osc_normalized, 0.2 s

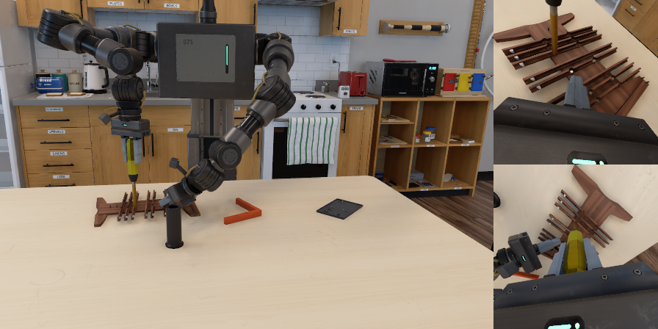R 473 -183 176, 0 1 -100, -41 -91 -1, 29. L 467 -93 36, -41 -72 -57, -87 50 0, 0. Base. Camera 1677 187 503, -96 -2 -27, -3 100 2

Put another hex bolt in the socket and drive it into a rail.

[0.000, 0.000, 0.000, 0.000, 0.000, 0.000, 1.00, 0.000, 0.000, 0.000, 0.000, 0.000, 0.000, 1.00, 0.000, 0.000, 0.000]
